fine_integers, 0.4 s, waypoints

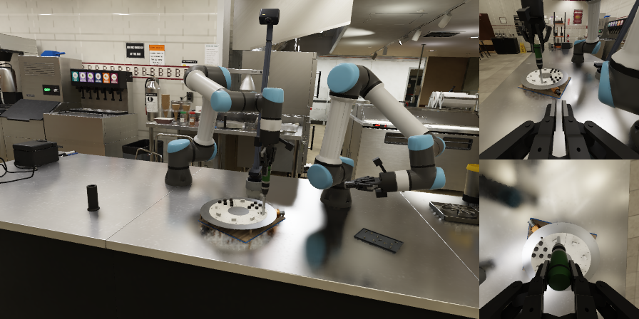R 425 107 235, 1 -1 -100, 98 -21 1, 30. L 359 427 190, -9 -97 -23, -100 9 0, 8. Camera 1476 231 532, -95 -21 -25, -23 97 5
42497,10729,23506,24287,19643,15,2981,35905,42730,18984,13037,-14325,10295,800

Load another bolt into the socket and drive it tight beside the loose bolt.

42504,10737,22859,24289,19644,17,0,35915,42723,18986,13055,-14343,10288,900
